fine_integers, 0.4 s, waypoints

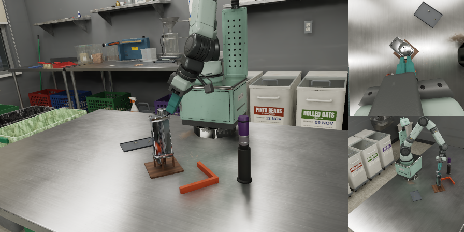R 387 16 224, 6 -50 -87, -99 -13 1, 6. Camera 1164 505 480, -81 -50 -29, -50 86 -9
38731,1595,22387,20641,-17996,5446,574

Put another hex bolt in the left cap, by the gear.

38745,1551,21753,20654,-17987,5432,0
